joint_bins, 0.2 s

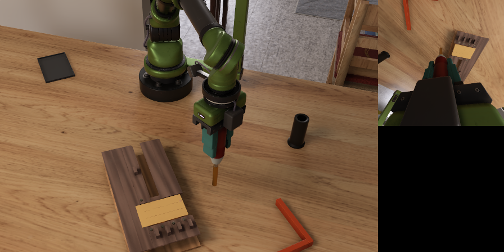R joints -23 36 15 60 -41 103 -55, 438 270 231, 0 0 -100, 86 -50 0, 31. Camera 1050 395 856, -70 -21 -68, -29 96 1

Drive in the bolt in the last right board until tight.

135 148 123 97 121 142 105 1
